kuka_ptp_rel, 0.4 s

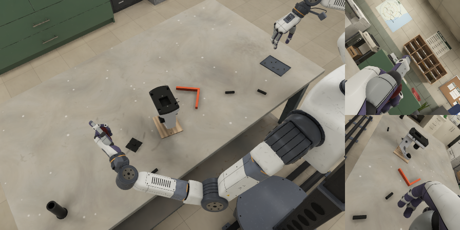R joints 93 74 -88 108 117 -67 -44, 469 -280 294, -1 -1 -100, 27 96 -2, 45, tips 15 15 126, 23 81 127, 6 67 121, -10 40 66, -22 39 59. L joints 12 31 44 81 102 -53 19, 556 575 339, 69 -70 17, -70 -71 -11, 0, tips 66 -95 79, 22 -44 81, 5 -43 79, -11 -40 75, -29 -49 76. Torso joints 719. Base. Camera -72 686 1165, 49 -30 -81, -59 -80 -6

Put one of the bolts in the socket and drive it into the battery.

R: GRIP(72.4)
R: SET_thumb({thumb_x -0.1, thumb_y -18.4, thumb_z -2.8})
R: SET_index({index_x -4.4, index_y 15.1, index_z -3.3})
R: SET_middle({middle_x 1.0, middle_y -12.4, middle_z -34.9})
